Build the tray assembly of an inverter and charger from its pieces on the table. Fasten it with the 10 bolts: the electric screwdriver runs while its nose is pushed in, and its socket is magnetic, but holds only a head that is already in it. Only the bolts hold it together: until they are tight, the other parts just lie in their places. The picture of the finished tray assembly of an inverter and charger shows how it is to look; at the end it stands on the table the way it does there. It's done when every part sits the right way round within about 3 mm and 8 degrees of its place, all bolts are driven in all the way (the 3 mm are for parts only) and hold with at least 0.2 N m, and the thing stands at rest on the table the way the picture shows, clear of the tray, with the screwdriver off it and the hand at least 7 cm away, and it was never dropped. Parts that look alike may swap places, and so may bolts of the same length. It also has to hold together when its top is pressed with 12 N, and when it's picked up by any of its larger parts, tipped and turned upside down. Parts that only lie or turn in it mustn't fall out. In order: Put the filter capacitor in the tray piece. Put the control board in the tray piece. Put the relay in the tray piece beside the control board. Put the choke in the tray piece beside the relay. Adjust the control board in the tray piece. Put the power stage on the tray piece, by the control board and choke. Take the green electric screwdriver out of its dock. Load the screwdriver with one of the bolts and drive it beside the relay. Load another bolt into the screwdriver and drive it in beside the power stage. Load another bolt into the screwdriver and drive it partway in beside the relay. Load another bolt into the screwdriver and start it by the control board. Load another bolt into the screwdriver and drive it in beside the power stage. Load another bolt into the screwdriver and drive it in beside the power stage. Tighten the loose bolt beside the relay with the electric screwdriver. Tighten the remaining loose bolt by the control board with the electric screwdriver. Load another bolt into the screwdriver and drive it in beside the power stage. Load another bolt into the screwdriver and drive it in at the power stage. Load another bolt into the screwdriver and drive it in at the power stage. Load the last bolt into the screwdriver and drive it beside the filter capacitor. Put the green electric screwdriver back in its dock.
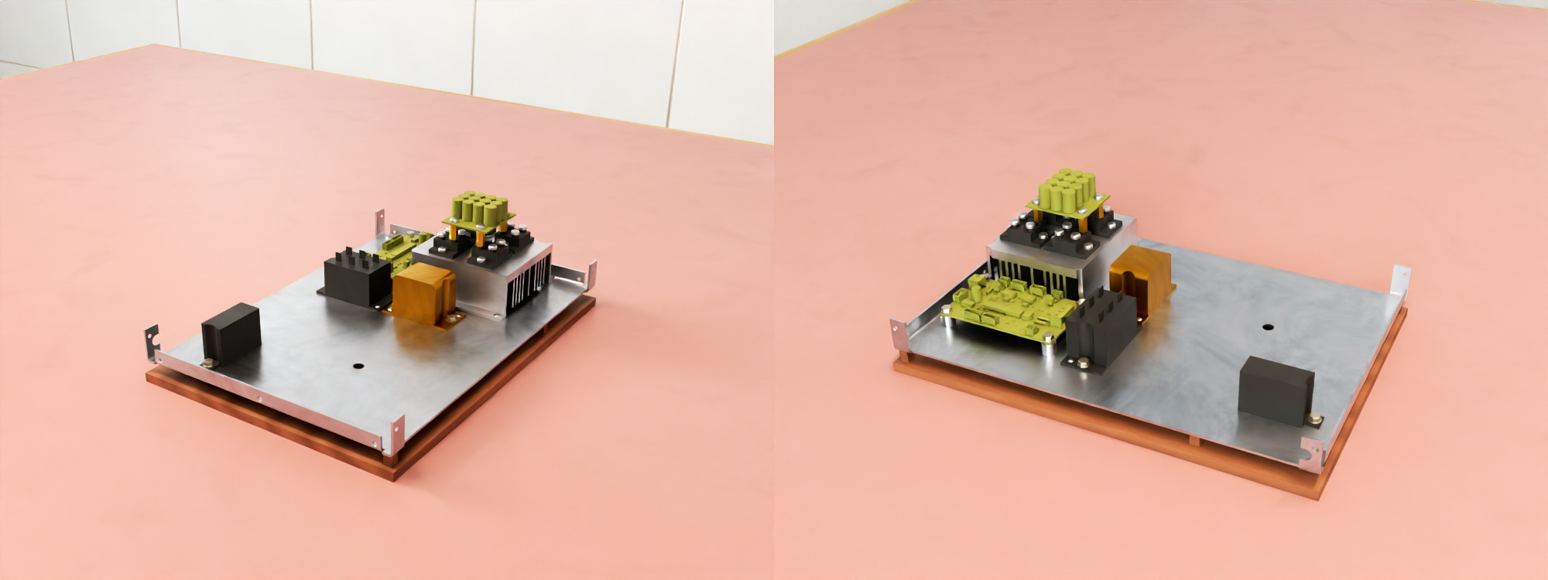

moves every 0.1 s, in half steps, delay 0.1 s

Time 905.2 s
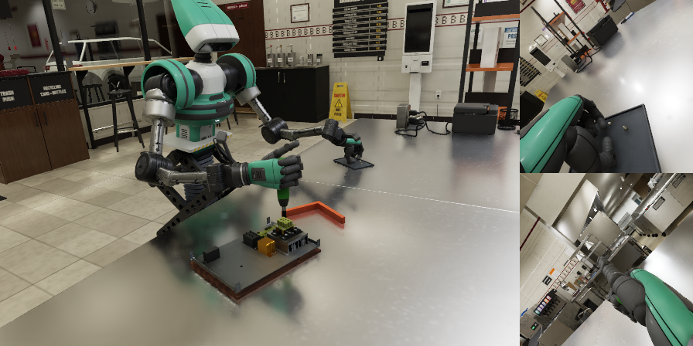C518 R521565479588495548547488413000t566595580i522545577m505543576r489541575l471545575e409584536 L591616620518597516427524436004t517467606i518438608m506457574r490460566l479461559e511587662

L501490515498500502500
L498482508494500507500i500501500
L495476505486500518500
L493474503481500523500
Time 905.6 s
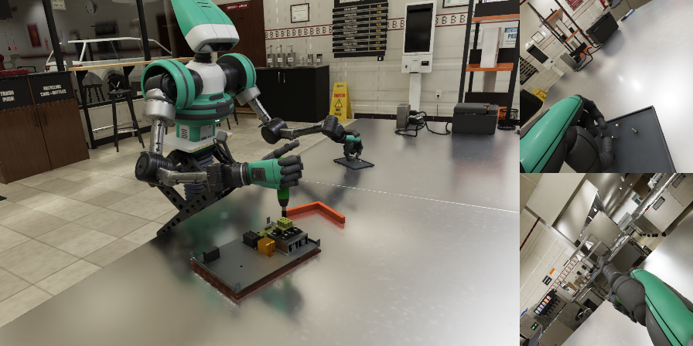C518 R521565478588495548547488413000t566595580i522545577m505543576r489541575l471545575e409584536 L590612622510599509426514434004t517467606i518439608m506457574r490460566l479461559e511588664

L493478503481500523500
L493484503484500519500
L496490501
hold
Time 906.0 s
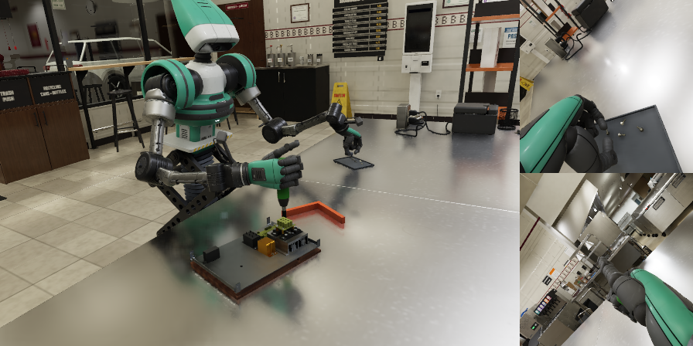C518 R521565479588495548547488413000t566595580i522545577m505543576r489541575l471545575e409584536 L589609622500600499425499434004t517467606i518439608m506457574r490460566l479461559e512587663

hold
hold
hold
hold
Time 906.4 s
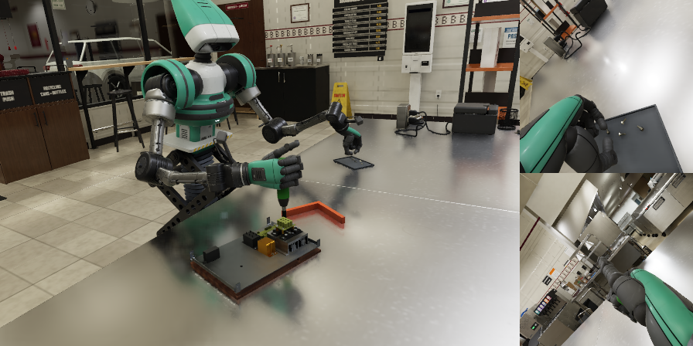C518 R521565479588495548547488413000t566595580i522545577m505543576r489541575l471545575e409584536 L589609622500600500425500434004t517467606i518439608m506457574r490460566l479461559e512587663

hold
hold
hold
hold
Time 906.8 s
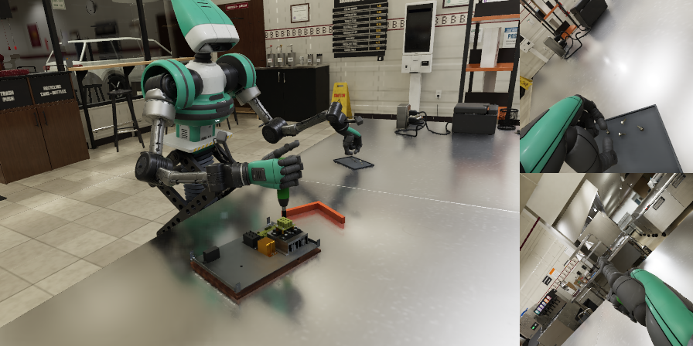C518 R521565479588495548547488413000t566595580i522545577m505543576r489541575l471545575e409584536 L589609622500600500425500434004t517467606i518439608m506457574r490460566l479461559e512587663

hold
hold
hold
hold
